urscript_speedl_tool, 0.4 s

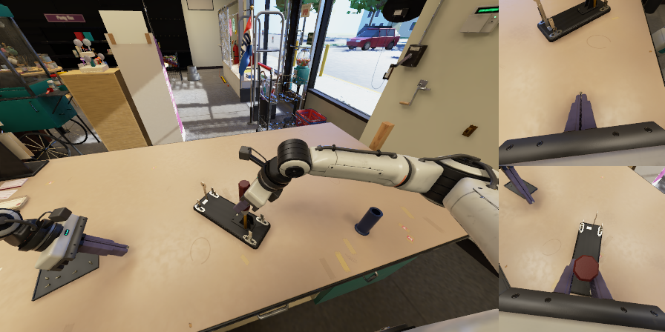R -24 422 324, -43 87 24, 50 0 87, 30. L -398 532 231, 48 85 19, 46 -6 -89, 2. Base. Head -14 40. Camera 575, 0 64 77, 100 0 0

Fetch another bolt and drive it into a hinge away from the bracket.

speedl(in_tool([-0.001, 0.002, -0.001, 0.00, 0.00, 0.00]), a=5) # right
rq_move(255) # right
speedl(in_tool([0.192, 0.056, 0.115, -0.12, 0.73, 0.15]), a=5) # left
rq_move(255) # left
set_base([0.000, 0.000, 0.000])
set_head([0.00, 0.00])
